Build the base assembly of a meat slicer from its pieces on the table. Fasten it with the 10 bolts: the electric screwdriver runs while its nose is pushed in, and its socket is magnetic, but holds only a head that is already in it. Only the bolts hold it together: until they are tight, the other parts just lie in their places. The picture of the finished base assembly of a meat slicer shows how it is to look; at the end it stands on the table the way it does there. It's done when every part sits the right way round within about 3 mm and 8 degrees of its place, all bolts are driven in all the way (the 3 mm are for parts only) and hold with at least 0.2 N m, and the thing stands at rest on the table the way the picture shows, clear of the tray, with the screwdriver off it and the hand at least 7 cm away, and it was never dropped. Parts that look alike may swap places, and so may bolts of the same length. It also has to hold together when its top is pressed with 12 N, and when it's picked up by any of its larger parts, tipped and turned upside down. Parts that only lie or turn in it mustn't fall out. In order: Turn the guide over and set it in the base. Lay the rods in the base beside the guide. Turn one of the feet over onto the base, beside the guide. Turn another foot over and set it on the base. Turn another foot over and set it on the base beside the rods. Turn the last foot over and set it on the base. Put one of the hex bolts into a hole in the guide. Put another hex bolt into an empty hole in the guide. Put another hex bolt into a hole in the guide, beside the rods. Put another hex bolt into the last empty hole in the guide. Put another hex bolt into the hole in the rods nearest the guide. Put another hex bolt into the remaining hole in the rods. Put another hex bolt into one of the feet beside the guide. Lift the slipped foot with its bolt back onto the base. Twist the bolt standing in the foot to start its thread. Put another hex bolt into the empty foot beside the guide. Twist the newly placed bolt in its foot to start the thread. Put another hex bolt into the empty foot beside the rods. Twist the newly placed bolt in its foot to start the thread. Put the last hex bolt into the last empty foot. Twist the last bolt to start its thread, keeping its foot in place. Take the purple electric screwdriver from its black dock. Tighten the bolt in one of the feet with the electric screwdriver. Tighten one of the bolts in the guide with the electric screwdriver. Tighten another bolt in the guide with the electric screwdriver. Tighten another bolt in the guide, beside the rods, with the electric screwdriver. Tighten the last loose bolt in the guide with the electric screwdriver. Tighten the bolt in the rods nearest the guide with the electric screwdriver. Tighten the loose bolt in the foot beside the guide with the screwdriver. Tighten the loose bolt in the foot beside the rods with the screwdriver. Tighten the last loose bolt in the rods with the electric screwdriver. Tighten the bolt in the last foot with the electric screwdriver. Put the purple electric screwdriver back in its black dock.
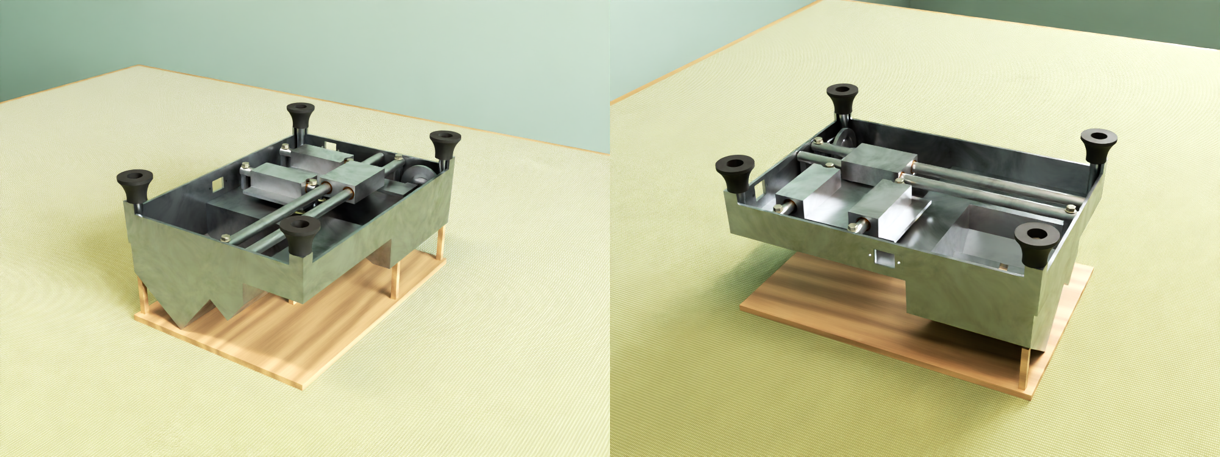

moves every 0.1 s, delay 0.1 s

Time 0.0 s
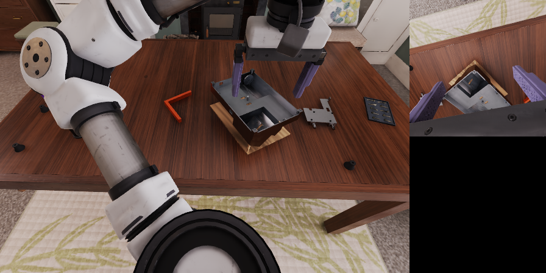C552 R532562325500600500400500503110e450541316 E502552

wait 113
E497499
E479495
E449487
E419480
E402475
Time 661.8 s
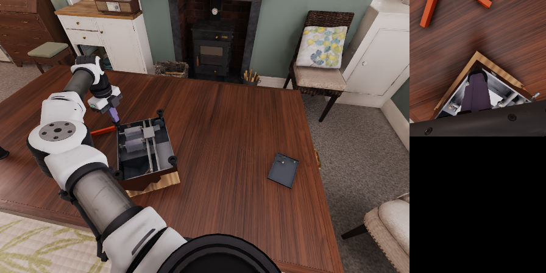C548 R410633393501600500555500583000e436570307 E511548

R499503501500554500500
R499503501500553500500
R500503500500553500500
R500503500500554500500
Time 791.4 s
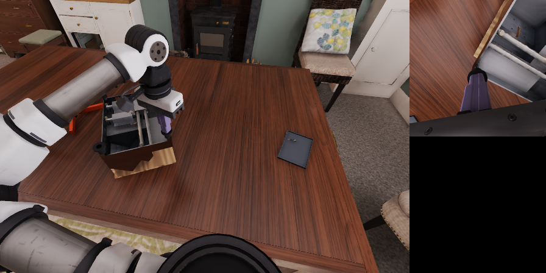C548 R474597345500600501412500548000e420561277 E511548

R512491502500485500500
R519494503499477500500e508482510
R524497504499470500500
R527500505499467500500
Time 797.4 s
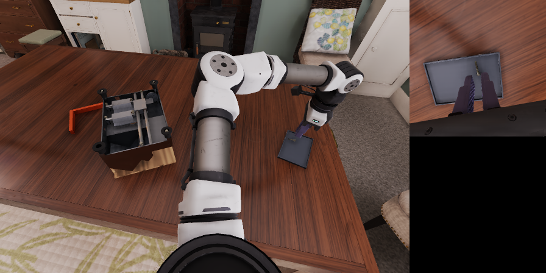C548 R584626367488599506542500591013e507553336 E511548

R498515501
R498513501
R499510501
R499508501
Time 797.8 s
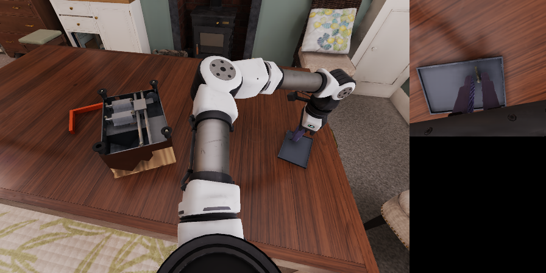C548 R583631368488599506541500591013e507556337 E511548

R499506500
R499505500
R500503500
R500502500
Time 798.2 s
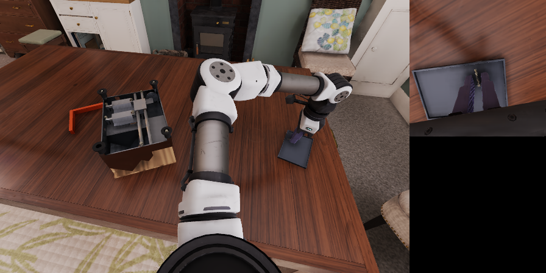C548 R583633368488599506541500591013e507557337 E511548

R500501500500500500487
hold
hold
hold
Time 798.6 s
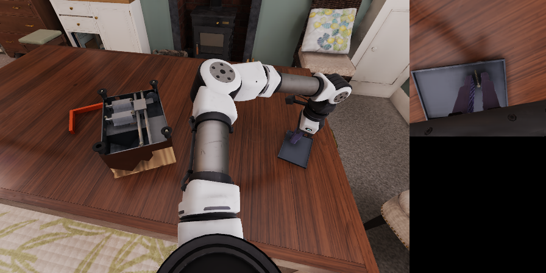C548 R583634368488599506541500591011e507557337 E511548

hold
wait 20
R500499500
R500496500
R500493499500502500500
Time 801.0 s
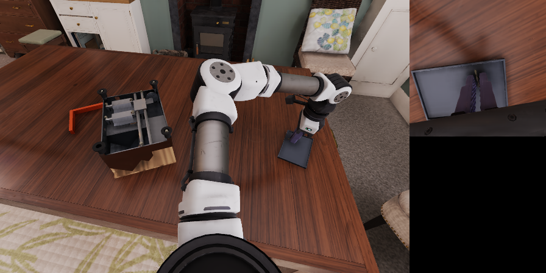C548 R583633368488599506541500591008e507556337 E511548

R500490499500506500500
R501489499500513500500
R502491500500522500500
R503495500500529500500
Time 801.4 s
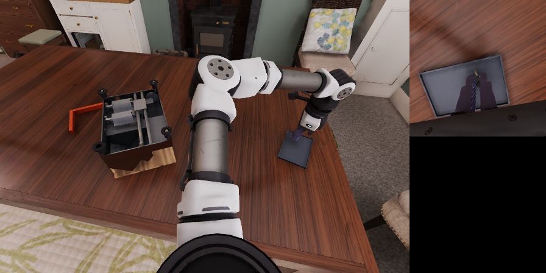C548 R583629368489599508558500581008e505554337 E511548

R504497500500533500500
R504498500500534500500
R503498499500535500500
R503498499500535500500
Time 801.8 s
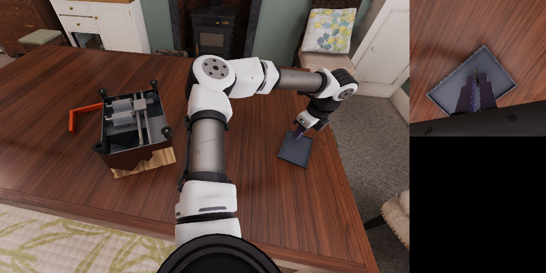C548 R585628368494599513590500543008e503555337 E511548

R504498499500535500500
R504498499500535500500
R504498499499535500500
R504498498499535500500
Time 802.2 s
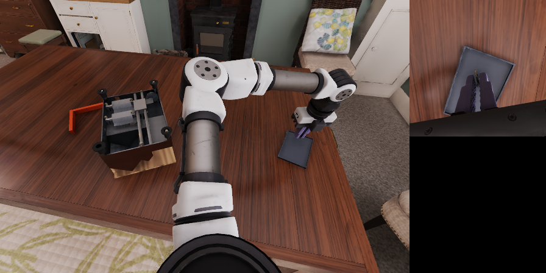C548 R586627367501599513600500493008e500556337 E511548

R503498498500535500500
R504498498500535499500
R504498498500535499500
R503498498500535500500
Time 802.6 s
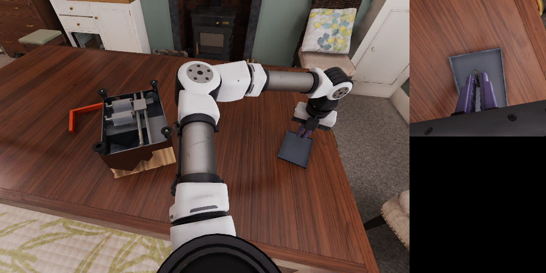C548 R588626367508599511583499444008e496558337 E511548

R503498497500535500500
R503498497500535500500
R503498498500535500500
R503498498500535500500
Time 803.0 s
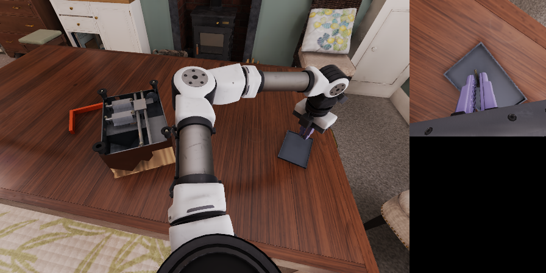C548 R590625365512599506544500410008e495561338 E511548

R503498497500535500500
R504498497500535500500
R503498498500535501500
R502499498500535501500
